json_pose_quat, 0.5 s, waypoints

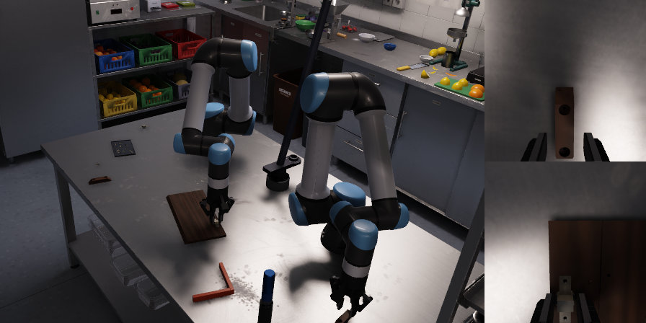R 382 80 797, 1 -1 -100, 95 -31 1, 22. L 334 678 817, 0 -1 -100, 14 -99 1, 35. Camera 1267 1269 1892, -56 -67 -50, -79 62 5
{"right": {"position": [0.382, 0.080, 0.797], "rotation": [0.006, 0.810, 0.587, -0.001], "gripper": 0.022}, "left": {"position": [0.334, 0.678, 0.817], "rotation": [0.004, 0.997, 0.071, -0.001], "gripper": 0.035}}

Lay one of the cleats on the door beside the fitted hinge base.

{"right": {"position": [0.382, 0.080, 0.798]}, "left": {"position": [0.334, 0.679, 0.790], "gripper": 0.032}}
